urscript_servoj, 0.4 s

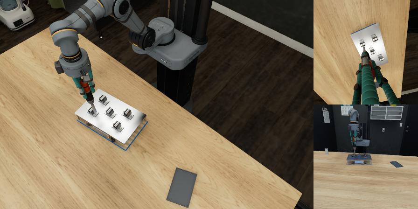R joints -5 0 22 72 -31 103 33, 592 54 256, 0 2 -100, -87 -50 -1, 33. Torso joints 665. Base. Camera 866 693 1080, -42 -38 -83, -67 74 0
servoj([-0.0930, 0.0005, 0.3903, 1.2593, -0.5448, 1.7979, 0.5818])
rq_move(190)
set_torso([0.665])
set_base([0.000, 0.000, 0.0000])

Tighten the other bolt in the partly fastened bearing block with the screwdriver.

servoj([-0.0959, 0.0050, 0.3836, 1.2987, -0.5243, 1.7509, 0.6005])
rq_move(255)
